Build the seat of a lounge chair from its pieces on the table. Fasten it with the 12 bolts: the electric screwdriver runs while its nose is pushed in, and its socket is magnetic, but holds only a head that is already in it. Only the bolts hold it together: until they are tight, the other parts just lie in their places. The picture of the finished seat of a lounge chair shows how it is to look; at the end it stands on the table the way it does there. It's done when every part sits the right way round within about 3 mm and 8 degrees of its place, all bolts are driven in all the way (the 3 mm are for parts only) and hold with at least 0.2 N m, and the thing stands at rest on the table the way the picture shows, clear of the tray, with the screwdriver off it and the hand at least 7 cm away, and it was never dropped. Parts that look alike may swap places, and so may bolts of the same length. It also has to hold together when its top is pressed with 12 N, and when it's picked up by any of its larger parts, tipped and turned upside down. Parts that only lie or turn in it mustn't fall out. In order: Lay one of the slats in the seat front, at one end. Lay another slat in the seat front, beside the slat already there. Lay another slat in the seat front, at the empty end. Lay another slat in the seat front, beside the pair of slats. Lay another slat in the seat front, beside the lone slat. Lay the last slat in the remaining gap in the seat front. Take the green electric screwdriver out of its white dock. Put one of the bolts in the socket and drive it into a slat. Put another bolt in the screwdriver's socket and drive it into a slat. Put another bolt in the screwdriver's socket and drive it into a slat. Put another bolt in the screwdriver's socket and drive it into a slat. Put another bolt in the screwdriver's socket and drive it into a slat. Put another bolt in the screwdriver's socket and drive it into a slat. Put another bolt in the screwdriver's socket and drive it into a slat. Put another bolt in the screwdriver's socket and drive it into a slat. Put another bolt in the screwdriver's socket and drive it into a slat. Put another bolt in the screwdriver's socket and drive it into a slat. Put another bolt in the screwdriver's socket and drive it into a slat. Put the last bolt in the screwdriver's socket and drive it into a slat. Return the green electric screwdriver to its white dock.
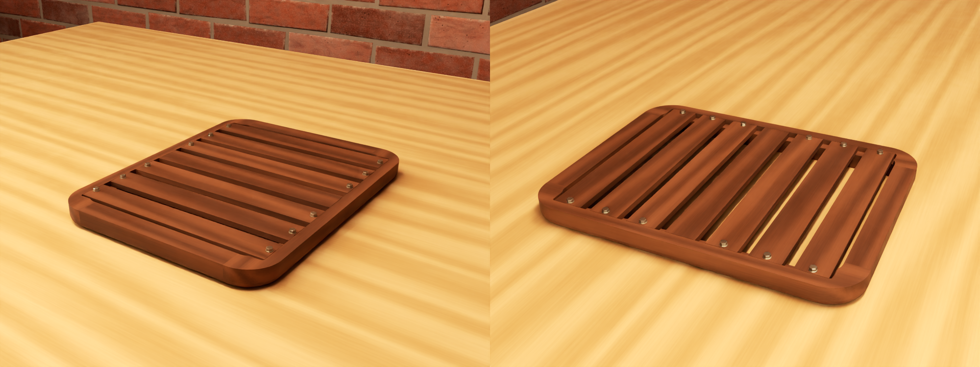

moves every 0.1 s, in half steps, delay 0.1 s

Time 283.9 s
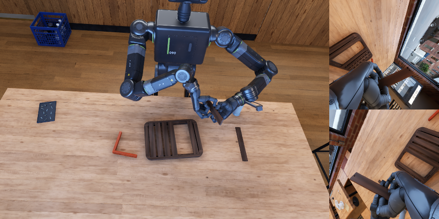C553 R567699405594526478467585458019t517523606i517569607m506544574r490540566l479539559e469713442 L565697401415456471531414540014t517472606i517433607m507455562r490457556l478458551e656714489

Rt501505499i501494498l501500497
Rt501505499i501494498m500500497r500500497l501501497
Rt501505499i501495499m500500497r500500497l501501498 Lt500494498
Ri501495499m500500497l500500498
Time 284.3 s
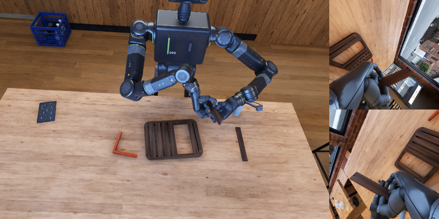C553 R567699405594526478467585458014t517526606i518566607m506544570r490540562l479540556e469713442 L565697401415456471531414540014t518472606i517433607m507455562r490457556l478458551e656714489

Rt500505499i501494499m500500497r500500497l500500498
Rt500506498i501493498m500500497l500500498
R498498501m500500497r500501497l500501498
Rm500500497l500501498
Rm500500497
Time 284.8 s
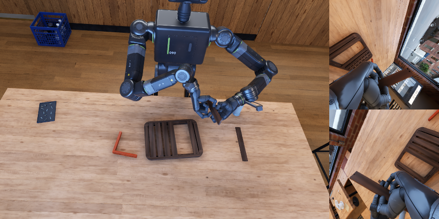C553 R567699405594526478467585458013t517527606i518566608m506544565r491541557l479541552e469713442 L565697401415456471531414540014t517472606i517433607m507455562r490457556l478458551e656714489

Rm500501498r499501499l500501499
Rr499501499
Rm500501499
Rr500501499
hold
Rr500501499
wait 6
Lt500497499i501503499
Lt500499500i500501500
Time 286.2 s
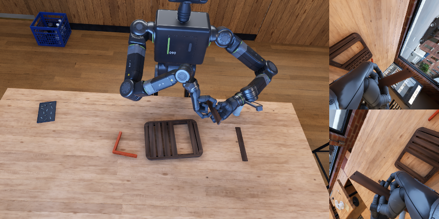C553 R567699405594526478467585458014t517527606i518566608m506545563r490543556l479542551e469713442 L565697401415456471531414540014t517472606i517433607m507455562r490457556l478458551e656714489

Lt500501500i500499500
Lt500502500i500498500
Lt500503500i500497500
Lt499503500i499497500
